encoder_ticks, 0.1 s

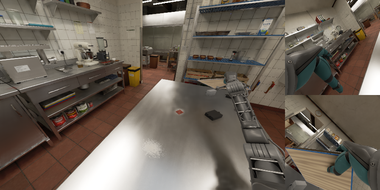R joints -19 67 70 67 3 -30 28, 254 -1035 1052, 16 -84 -52, 24 -47 85, 19, tips 15 25 125, 19 60 125, 3 58 125, -13 57 122. L joints 72 77 -70 125 46 -38 46, 569 242 900, 47 -17 -87, -80 32 -50, 96, tips 15 12 123, 22 -106 124, 4 -106 125, -12 -107 122. Torso joints 137. Base. Head -46 30. Camera 223 -63 1326, 60 -62 -51, -71 -70 0
1828,2808,2845,2806,2082,1702,2366,19,15,25,125,19,60,125,3,58,125,-13,57,122,2871,2925,1250,3472,2572,1620,2571,96,15,12,123,22,-106,124,4,-106,125,-12,-107,122,137,0,0,2048,1530,2393

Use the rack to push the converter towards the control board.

1894,2814,2770,2724,1898,1789,2531,3,18,74,101,20,37,114,4,50,121,-13,55,121,2865,2922,1248,3472,2559,1623,2580,96,15,12,123,22,-105,124,4,-106,125,-12,-107,122,142,0,0,2048,1530,2393
